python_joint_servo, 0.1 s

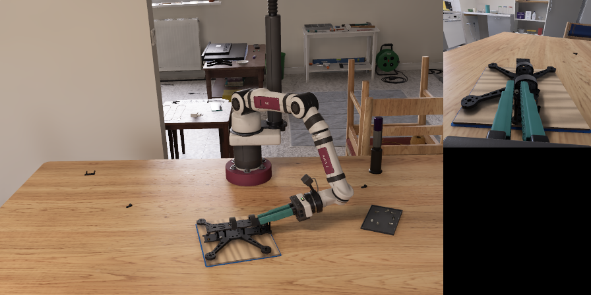R joints -39 74 78 -99 110 -59, 414 58 63, 25 -95 -20, -97 -25 -3, 10. Camera 1703 94 830, -92 -10 -38, -9 99 -6
arm.servo_j([-0.686, 1.287, 1.361, -1.731, 1.928, -1.038])
arm.gripper.move(0.010)

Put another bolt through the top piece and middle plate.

arm.servo_j([-0.691, 1.257, 1.378, -1.733, 1.940, -1.054])
